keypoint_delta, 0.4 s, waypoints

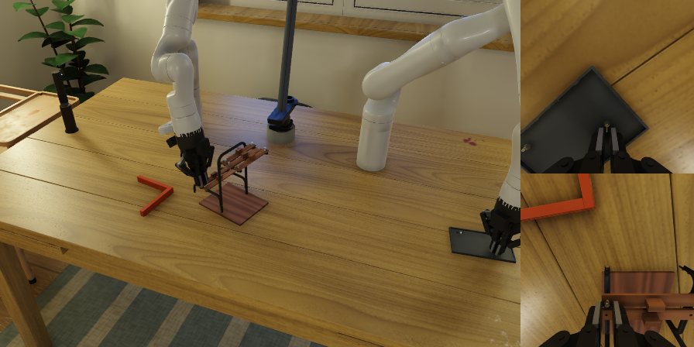R -171 721 1035, 17 98 -13, 63 0 78, 12. L 582 786 826, 0 100 0, 55 0 -83, 6. Camera 814, 0 57 82, 100 1 0

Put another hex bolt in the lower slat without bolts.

R500500500494500493506500507 L500501500497500504503500496
